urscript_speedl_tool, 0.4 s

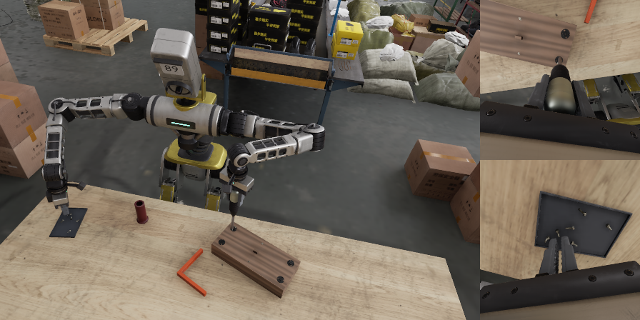R -646 1040 842, -6 100 -3, 45 0 -89, 7. L 39 837 762, 0 100 0, -83 0 55, 36. Base. Camera 1077, 5 65 76, 100 -7 0

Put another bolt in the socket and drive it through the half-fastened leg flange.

speedl(in_tool([0.000, 0.000, 0.000, 0.00, 0.00, 0.00]), a=5) # right
rq_move(235) # right
speedl(in_tool([0.002, 0.000, 0.008, 0.00, 0.00, 0.00]), a=5) # left
rq_move(196) # left
set_base([0.000, 0.000, 0.000])
